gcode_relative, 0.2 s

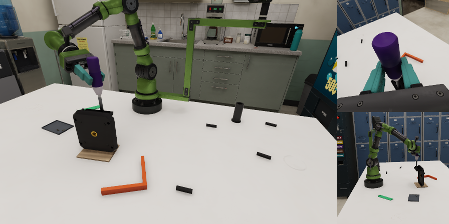R 380 -26 283, 30 84 -45, 94 -35 -3, 35. Camera 877 353 468, -86 -22 -47, -26 96 3

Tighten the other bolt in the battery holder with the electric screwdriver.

G91 G1 X14.4 Y2.5 Z-1.1 A-0.4 B6.0 C0.0 S25.4
